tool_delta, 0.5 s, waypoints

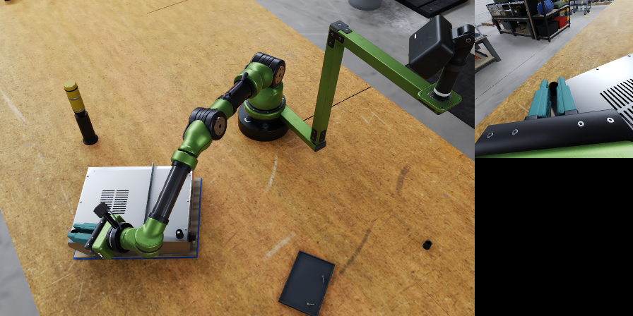R -394 907 550, -89 34 30, 31 -3 95, 16. Camera 997, 0 75 66, 100 1 0

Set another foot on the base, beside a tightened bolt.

R497499500500500500484
